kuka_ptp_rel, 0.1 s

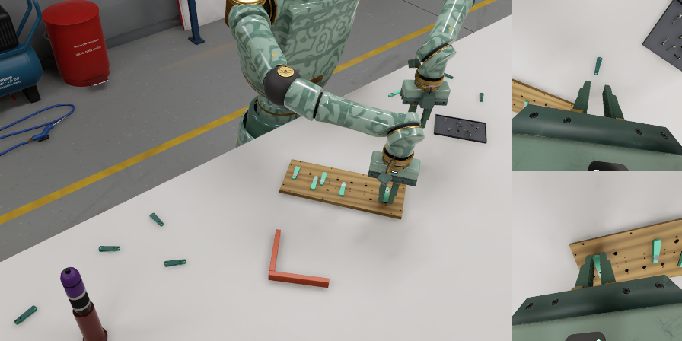R joints 95 25 -88 58 115 -101 -61, 654 -216 799, 0 0 -100, -82 -58 0, 13. L joints 119 4 -114 76 135 -86 51, 554 -5 869, 0 0 -100, 64 77 0, 24. Torso joints 210. Base. Camera 1151 -1011 1704, -58 45 -68, 61 79 1

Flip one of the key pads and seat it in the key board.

R: PTP_REL {A1 -0.15, A2 -0.23, A3 0.04, A4 -0.42, A5 -0.16, A6 0.15, A7 -0.25}
R: GRIP(9.0)
